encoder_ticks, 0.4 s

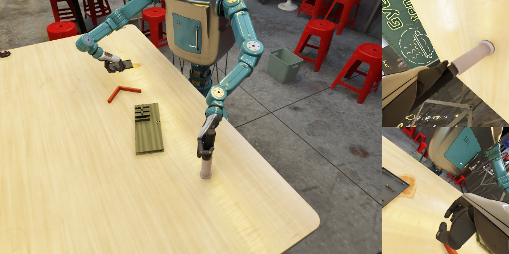R joints 70 23 -52 54 92 -107 -109, 512 -190 66, -4 5 -100, -72 69 7, 5, tips 18 32 106, 18 62 108, 6 43 74. L joints 73 50 -69 54 8 -32 -8, 707 600 160, 34 88 -33, -91 40 14, 0, tips 65 -97 78, 22 -68 98, 5 -59 92. Torso joints 254. Base. Camera 1190 858 833, -56 -44 -71, -62 78 1
2840,2311,1455,2660,3093,827,806,5,18,32,106,18,62,108,6,43,74,2878,2621,1267,2668,2145,1680,1952,0,65,-97,78,22,-68,98,5,-59,92,254,0,0,2048

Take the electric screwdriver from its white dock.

2839,2313,1455,2664,3094,827,809,6,18,33,106,18,62,108,6,44,74,2884,2627,1267,2675,2146,1671,1943,0,65,-96,80,22,-59,91,5,-54,84,254,0,0,2048
